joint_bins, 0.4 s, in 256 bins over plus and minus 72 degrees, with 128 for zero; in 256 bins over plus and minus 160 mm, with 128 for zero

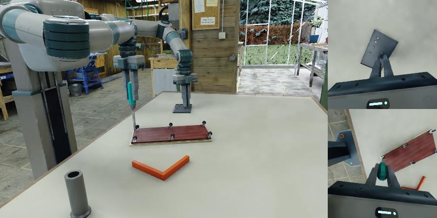R joints 80 28 -87 127 -98 94 25, 445 -76 922, 0 -1 -100, 96 -28 0, 28. L joints 84 48 -111 103 -101 63 -168, 581 290 788, 3 -4 -100, 71 71 -1, 9. Torso joints 716. Base. Camera 882 -897 1156, -33 89 -30, 94 33 -5

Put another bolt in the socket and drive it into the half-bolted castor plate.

128 128 128 128 128 128 128 0 127 127 128 127 127 127 128 19 128 128 128 128
